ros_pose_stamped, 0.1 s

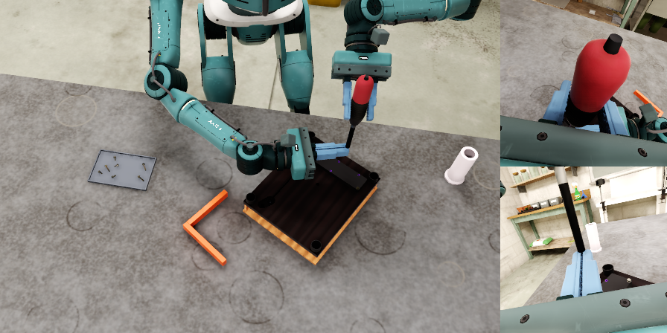R 559 131 894, 0 100 0, 100 0 0, 1. L 574 136 1039, 86 -14 -49, -17 -99 -1, 34. Base. Camera 1181 -144 1830, -54 6 -84, 10 100 0
right_pose: {position: {x: 0.5593, y: 0.1305, z: 0.8936}, orientation: {x: -0.498, y: -0.501, z: -0.500, w: 0.501}}
right_gripper: {position: 0.0012}
left_pose: {position: {x: 0.5735, y: 0.1363, z: 1.0389}, orientation: {x: 0.860, y: -0.075, z: 0.503, w: 0.039}}
left_gripper: {position: 0.0340}
base: {forward: 0.0000, left: 0.0000, turn_left: 0.000}

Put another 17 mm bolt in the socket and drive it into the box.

right_pose: {position: {x: 0.5593, y: 0.1306, z: 0.8947}, orientation: {x: -0.500, y: -0.499, z: -0.502, w: 0.498}}
right_gripper: {position: 0.0152}
left_pose: {position: {x: 0.5728, y: 0.1362, z: 1.0388}, orientation: {x: 0.862, y: -0.074, z: 0.499, w: 0.040}}
left_gripper: {position: 0.0100}
base: {forward: -0.0001, left: 0.0000, turn_left: 0.000}
